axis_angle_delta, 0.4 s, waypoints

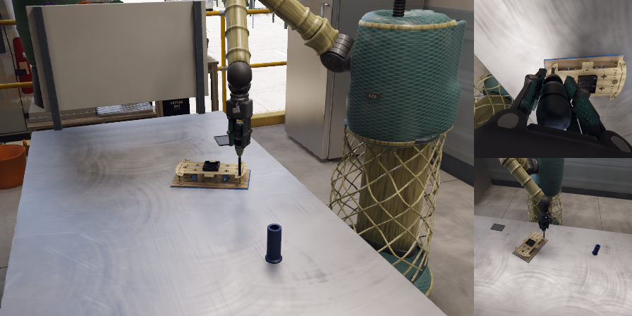R 660 -269 181, 0 -1 -100, 26 -97 1, 35. Base. Camera 1798 690 750, -70 -60 -39, -65 76 -1

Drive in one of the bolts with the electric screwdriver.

position: 0.0 0.0 -0.5; rotation: 0.78 -0.58 -0.26 0.2; gripper: 2.5
base: 0.0 0.0 0.0
